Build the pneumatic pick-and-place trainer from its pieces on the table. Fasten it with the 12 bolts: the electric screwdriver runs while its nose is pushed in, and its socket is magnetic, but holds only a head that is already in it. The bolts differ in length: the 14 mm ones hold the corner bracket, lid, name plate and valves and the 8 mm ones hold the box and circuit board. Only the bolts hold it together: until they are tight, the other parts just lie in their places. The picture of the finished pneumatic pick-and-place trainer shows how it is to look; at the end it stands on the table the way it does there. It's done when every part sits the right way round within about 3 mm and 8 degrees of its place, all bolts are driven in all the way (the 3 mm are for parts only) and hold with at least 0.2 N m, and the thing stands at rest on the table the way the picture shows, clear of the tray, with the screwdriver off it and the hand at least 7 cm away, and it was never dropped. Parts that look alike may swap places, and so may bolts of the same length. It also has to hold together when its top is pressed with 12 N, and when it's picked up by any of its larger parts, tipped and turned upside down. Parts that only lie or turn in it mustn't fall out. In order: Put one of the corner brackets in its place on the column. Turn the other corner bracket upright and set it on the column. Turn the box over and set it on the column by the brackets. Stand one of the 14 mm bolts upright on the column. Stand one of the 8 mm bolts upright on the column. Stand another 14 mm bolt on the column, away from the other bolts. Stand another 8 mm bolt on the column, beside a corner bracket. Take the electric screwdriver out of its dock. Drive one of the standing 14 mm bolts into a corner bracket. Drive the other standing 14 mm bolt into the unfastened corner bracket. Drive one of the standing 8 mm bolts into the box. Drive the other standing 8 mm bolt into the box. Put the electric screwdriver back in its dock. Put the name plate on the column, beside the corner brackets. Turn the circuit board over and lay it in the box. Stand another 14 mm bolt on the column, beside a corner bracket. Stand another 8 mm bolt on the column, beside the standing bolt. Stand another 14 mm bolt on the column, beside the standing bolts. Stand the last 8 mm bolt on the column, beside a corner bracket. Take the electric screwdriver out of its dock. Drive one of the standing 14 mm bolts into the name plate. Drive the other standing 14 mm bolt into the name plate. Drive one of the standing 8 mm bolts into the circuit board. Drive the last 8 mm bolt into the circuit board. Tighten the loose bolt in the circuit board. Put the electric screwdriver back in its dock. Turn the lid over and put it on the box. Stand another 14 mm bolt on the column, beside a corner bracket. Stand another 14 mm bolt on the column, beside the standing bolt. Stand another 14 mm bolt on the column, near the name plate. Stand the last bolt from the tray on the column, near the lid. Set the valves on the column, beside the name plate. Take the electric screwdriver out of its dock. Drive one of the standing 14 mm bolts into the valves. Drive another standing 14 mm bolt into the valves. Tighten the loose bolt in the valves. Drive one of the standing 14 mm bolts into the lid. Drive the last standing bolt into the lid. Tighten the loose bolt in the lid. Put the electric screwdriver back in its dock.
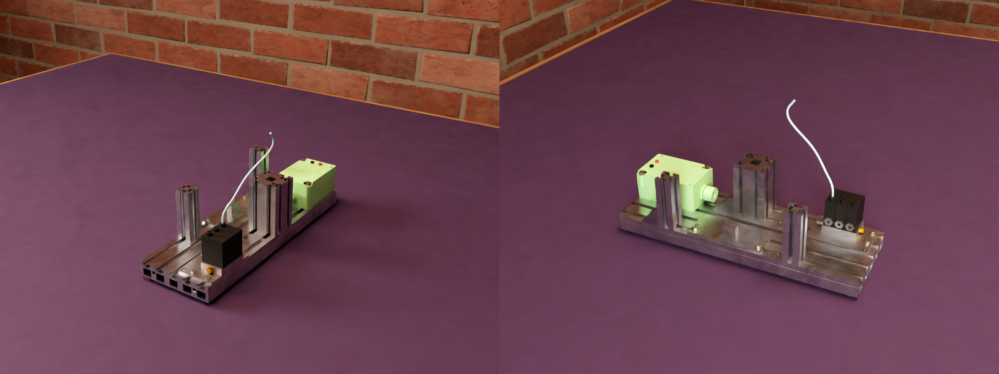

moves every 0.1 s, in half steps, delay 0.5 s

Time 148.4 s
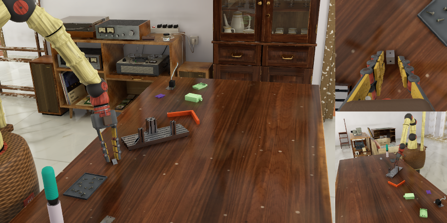C523 R437698605516594469412500452030e371547597

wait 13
R497496498501500498481
hold
hold
hold
hold
hold
R498498499
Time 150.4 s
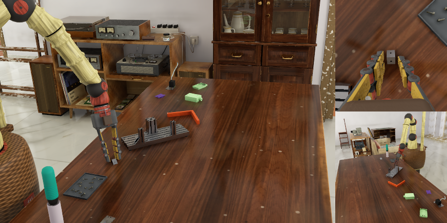C523 R437697605517594469412500452030e371547597

hold
hold
hold
hold
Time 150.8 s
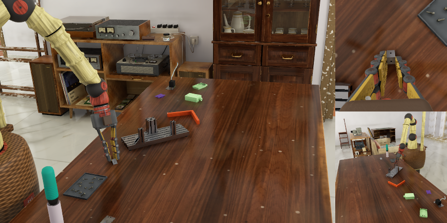C523 R437697605517594469412500452018e371547597

hold
R498498499500500500500
hold
hold
